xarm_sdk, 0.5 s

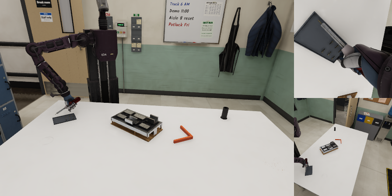R 223 -311 60, 74 24 -63, -67 19 -72, 0, tips 31 55 85, 17 29 61, 5 28 61, -7 23 58, -17 23 57. Base. Camera 1461 -366 671, -81 43 -41, 46 89 2
arm.set_servo_cartesian([223.3, -310.7, 59.6, -131.3, 17.7, -87.0])
arm.set_gripper_position(0)
arm.move_thumb(30.7, 54.9, 85.5)
arm.move_index(16.5, 29.2, 60.8)
arm.move_middle(4.6, 27.6, 60.7)
arm.move_ring(-7.2, 23.5, 57.6)
arm.move_little(-17.3, 23.3, 56.8)
base.move(0.0, 0.0, 0.0)

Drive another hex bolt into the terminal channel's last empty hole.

arm.set_servo_cartesian([284.0, -259.1, 119.4, -128.7, 24.4, -90.6])
arm.move_thumb(28.7, 59.6, 82.8)
arm.move_index(18.2, 38.3, 43.9)
arm.move_middle(4.9, 36.6, 46.7)
arm.move_ring(-8.4, 36.4, 47.5)
arm.move_little(-18.2, 34.3, 36.8)
